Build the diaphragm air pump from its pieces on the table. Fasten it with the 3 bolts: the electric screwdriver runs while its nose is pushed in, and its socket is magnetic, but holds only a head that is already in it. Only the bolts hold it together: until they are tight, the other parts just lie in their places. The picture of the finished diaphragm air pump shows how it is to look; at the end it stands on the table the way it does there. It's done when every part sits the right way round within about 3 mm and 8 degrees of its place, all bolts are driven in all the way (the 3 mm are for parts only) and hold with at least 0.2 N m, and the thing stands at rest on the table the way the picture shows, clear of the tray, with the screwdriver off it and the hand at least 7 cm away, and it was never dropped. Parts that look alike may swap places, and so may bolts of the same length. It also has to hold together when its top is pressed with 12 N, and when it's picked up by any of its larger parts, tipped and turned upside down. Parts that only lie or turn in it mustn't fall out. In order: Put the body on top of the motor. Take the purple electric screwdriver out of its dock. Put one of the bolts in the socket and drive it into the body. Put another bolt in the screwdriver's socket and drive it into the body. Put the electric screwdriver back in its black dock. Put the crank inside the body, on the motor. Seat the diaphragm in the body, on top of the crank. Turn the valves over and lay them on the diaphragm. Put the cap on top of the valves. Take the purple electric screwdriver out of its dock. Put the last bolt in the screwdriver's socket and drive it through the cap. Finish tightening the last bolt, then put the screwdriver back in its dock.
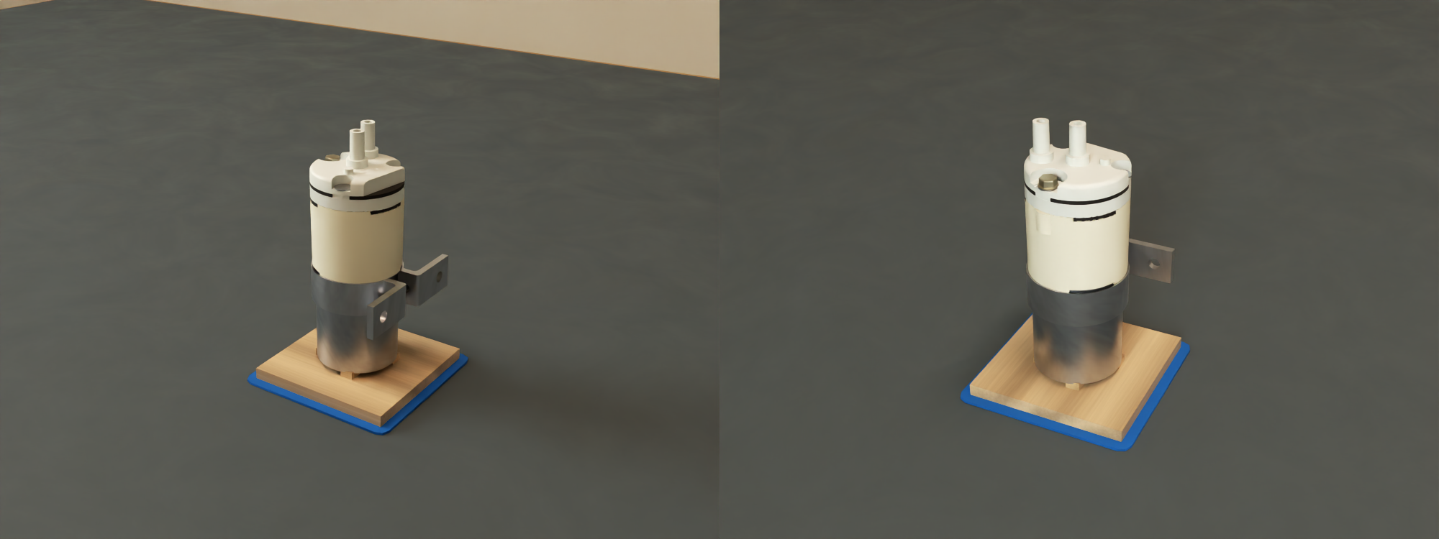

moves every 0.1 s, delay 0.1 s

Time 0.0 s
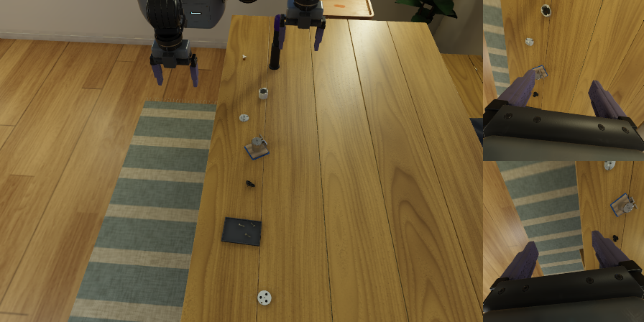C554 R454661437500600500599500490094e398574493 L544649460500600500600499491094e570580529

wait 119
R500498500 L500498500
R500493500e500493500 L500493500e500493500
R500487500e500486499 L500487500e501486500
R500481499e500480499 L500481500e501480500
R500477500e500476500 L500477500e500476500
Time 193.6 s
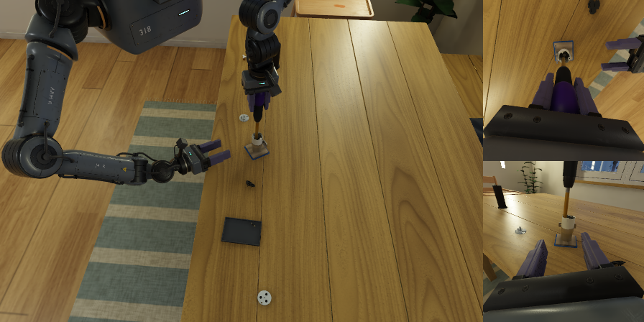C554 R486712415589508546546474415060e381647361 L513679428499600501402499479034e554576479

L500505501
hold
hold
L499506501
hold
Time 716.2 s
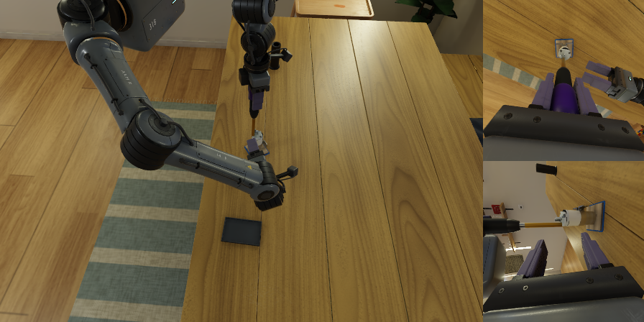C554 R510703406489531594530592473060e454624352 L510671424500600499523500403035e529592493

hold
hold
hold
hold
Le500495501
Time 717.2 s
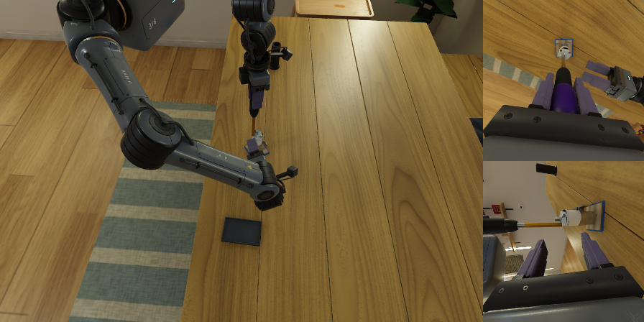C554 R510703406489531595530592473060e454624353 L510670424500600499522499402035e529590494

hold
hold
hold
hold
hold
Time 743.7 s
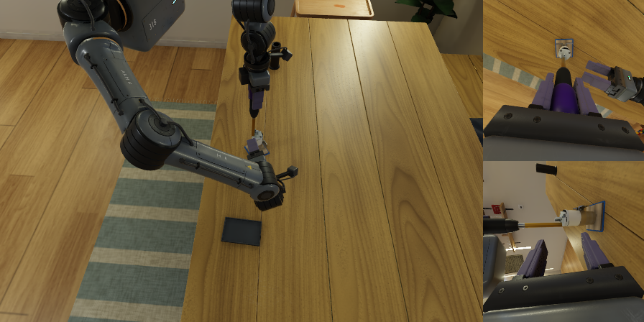C554 R510703406489531594530592473060e454624352 L510671424500600499522499403035e529591494

hold
L500506500
hold
L500499500
hold
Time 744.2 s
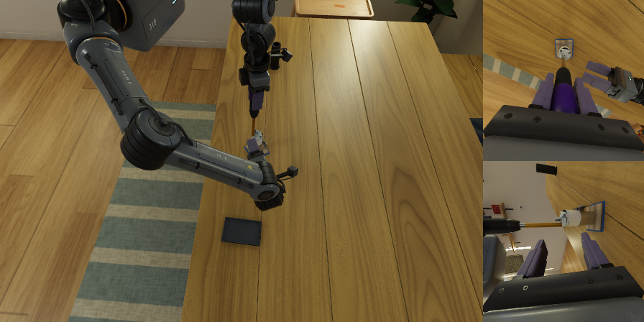C554 R510703406489531594530592473060e454624352 L510671424500600499523500403035e529591493

L500506500
hold
L500499500
hold
L500506500
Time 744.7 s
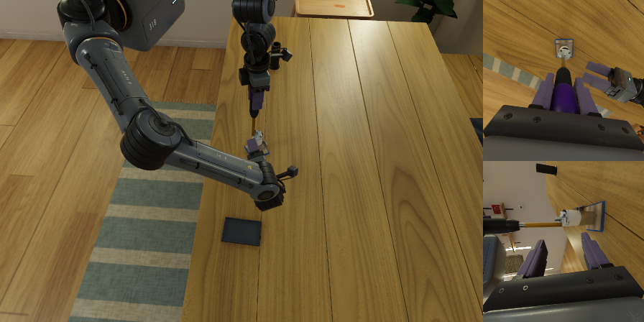C554 R510703406489531594530592473060e454624352 L510671424500600499523500403035e529591493

hold
L500499500
hold
L500506500
hold
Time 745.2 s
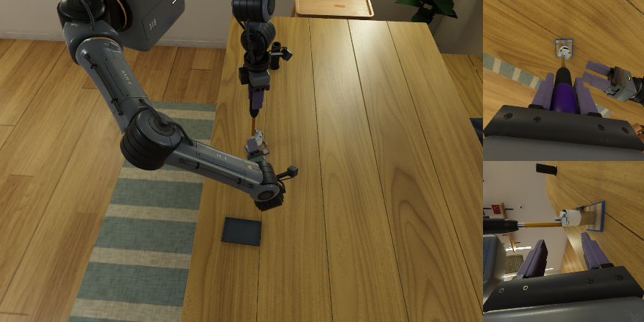C554 R510703406489531594530592473060e454624352 L510670424500600499522499403035e529591493

L500499500
hold
L500506500
hold
L500499500
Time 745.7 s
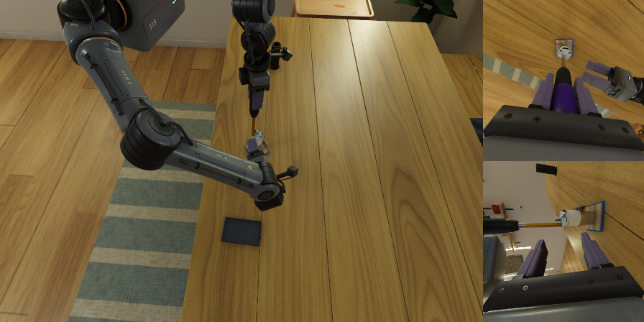C554 R510703406489531594530592473060e454624352 L510671424500600499522499403035e529592493

hold
L500506500
hold
L500499500
hold
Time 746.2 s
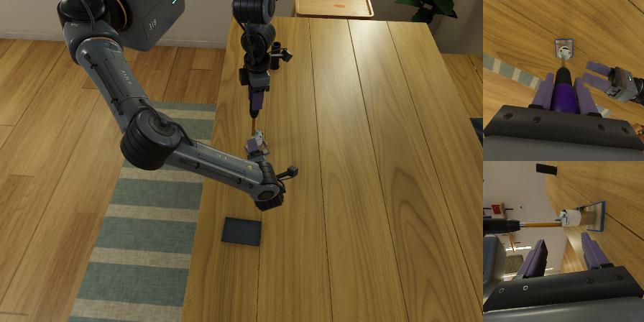C554 R510703406489531594530592473060e454624352 L510671424500600499523500403035e529592493

L500506500
hold
L500499500
hold
L500506500
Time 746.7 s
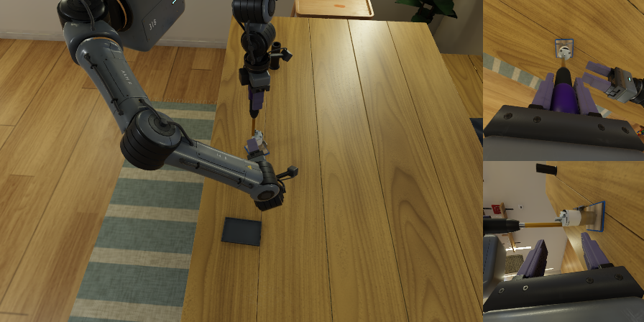C554 R510703406489531594530592473060e454624352 L510671424500600499523500403035e529591493

hold
L500499500
hold
L500506500
hold
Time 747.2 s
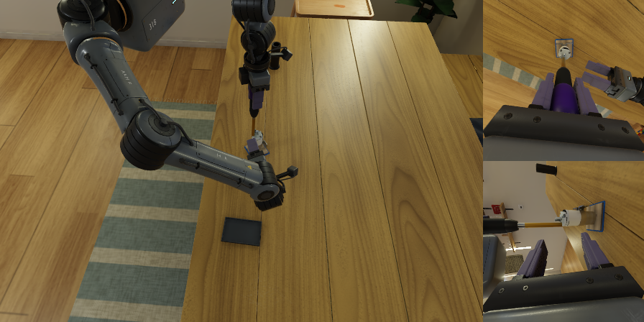C554 R510703406489531594530592473060e454624352 L510670424500600499522499403035e529591493

L500499500
hold
L500506500
hold
L500499500
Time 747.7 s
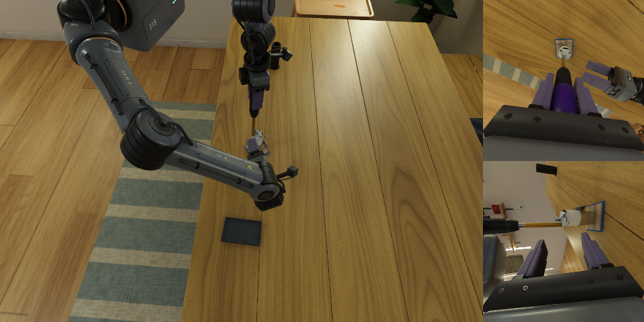C554 R510703406489531594530592473060e454624352 L510671424500600499522499403035e529592493

L500496500
hold
hold
hold
hold
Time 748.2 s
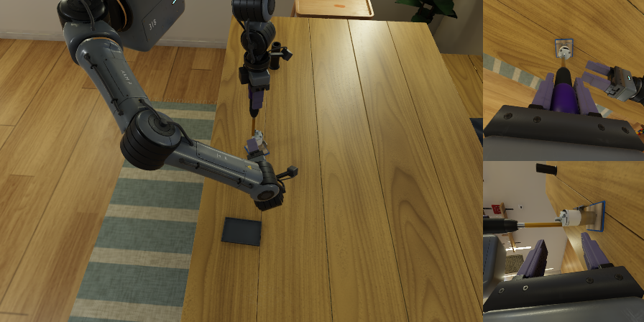C554 R510703406489531595530592473060e454624352 L510670424500600499522499402035e529591494

L500502500
L500507500
hold
L500499500
hold
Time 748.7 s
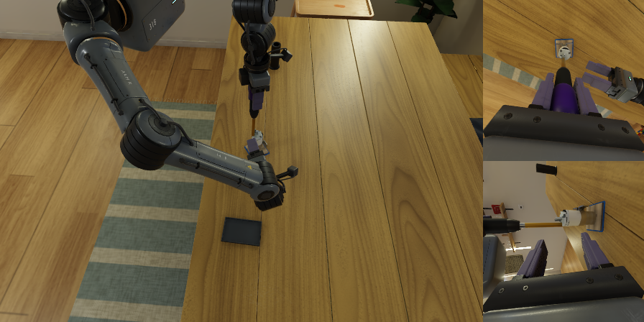C554 R510702406489531594530592473060e454624352 L510671424500600499523499403035e529592494

L500506500
hold
L500499500
hold
L500506500
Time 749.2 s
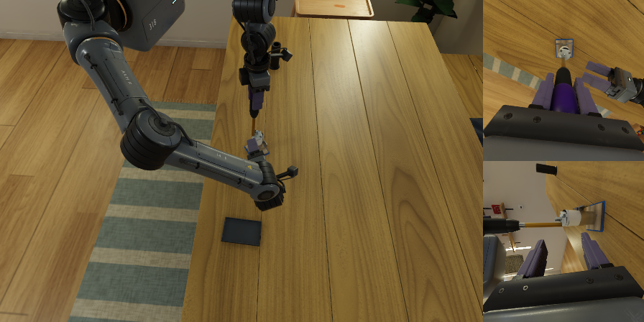C554 R510703406489531594530592473060e454624352 L510671424500600499523499403035e529592493

hold
L500499500
hold
L500506500
hold
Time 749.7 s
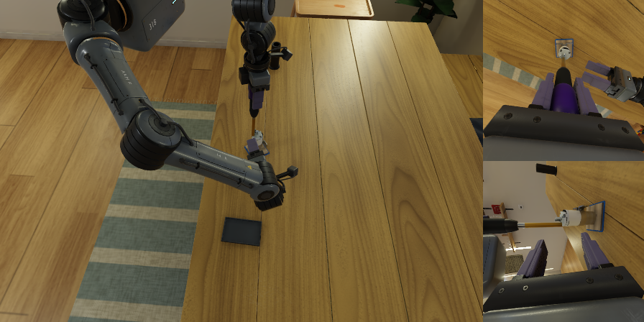C554 R510703406489531594530592473060e454624352 L510670424500600499522499403035e529591493

L500499500
hold
L500506500
hold
L500499500
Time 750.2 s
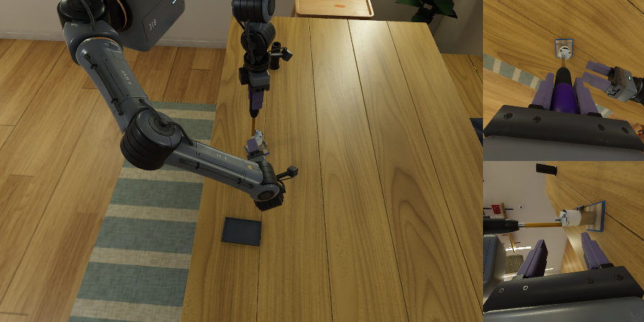C554 R510703406489531594530592473060e454624352 L510671424500600499522499403035e529592493

hold
L500506500
hold
L500499500
hold
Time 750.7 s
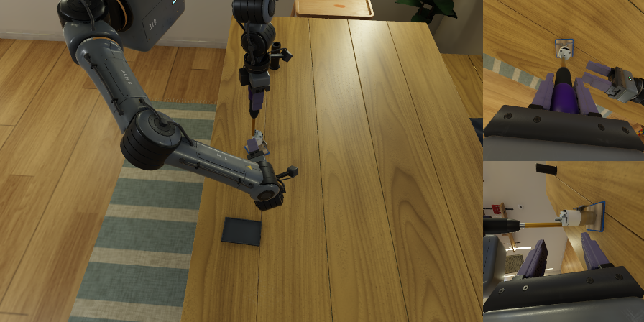C554 R510703406489531594530592473060e454624352 L510671424500600499523500403035e529592493

L500506500
hold
L500499500
hold
L500506500
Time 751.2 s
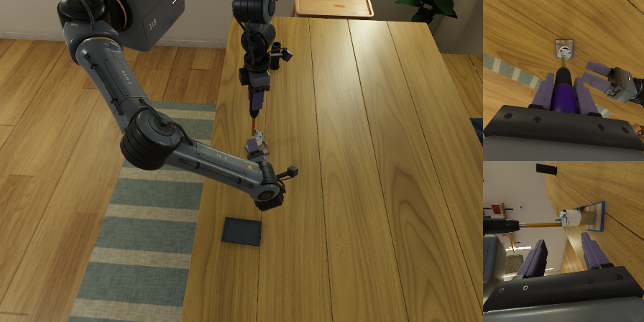C554 R510703406489531594530592473060e454624352 L510671424500600499523500403035e529592493

hold
L500499500
hold
L500506500
hold
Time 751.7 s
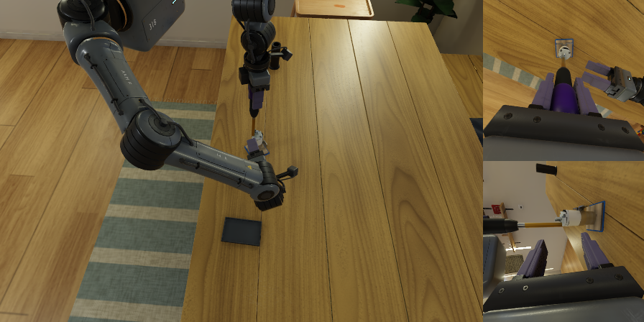C554 R510703406489531594530592473060e454624352 L510670424500600499522499403035e529592493

L500499500
hold
L500506500
hold
L500499500
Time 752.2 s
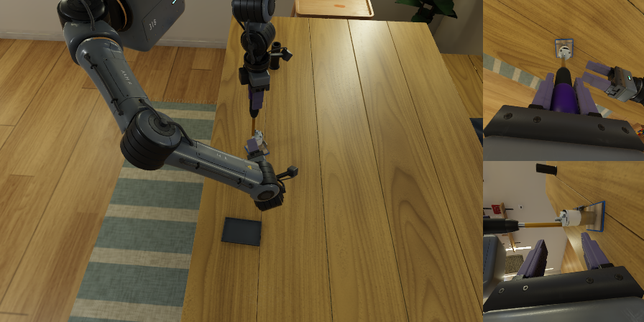C554 R510703406489531594530592473060e454624352 L510671424500600499522499403035e529592493

hold
L500506500
hold
L500499500
hold
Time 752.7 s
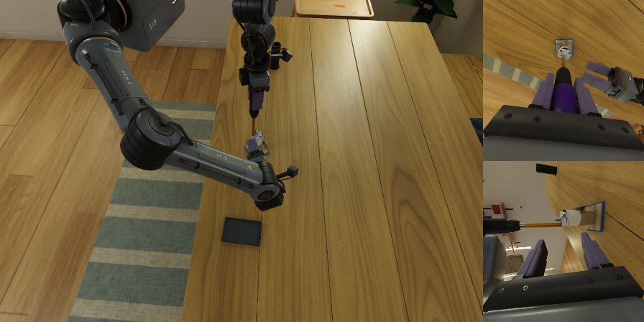C554 R510703406489531594530592473060e454624352 L510671424500600499523500403035e529592493

L500506500
hold
L500499500
hold
L500506500
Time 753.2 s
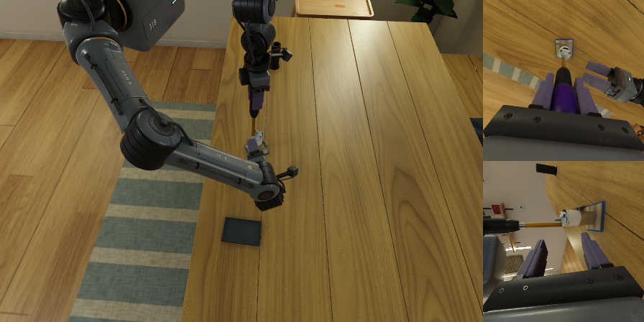C554 R510703406489531594530592473060e454624352 L510671424500600499523500403035e529592493

hold
L500499500
hold
L500506500
hold
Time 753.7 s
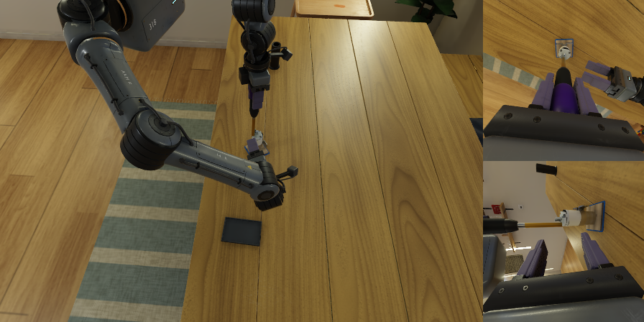C554 R510703406489531594530592473060e454624352 L510670424500600499522499403035e529592493

L500499500
hold
L500506500
hold
L500499500
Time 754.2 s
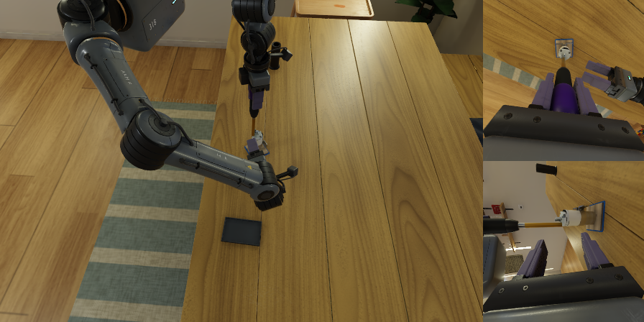C554 R510703406489531594530592473060e454624352 L510671424500600499522499403035e529592493

hold
L500506500
hold
L500499500
hold
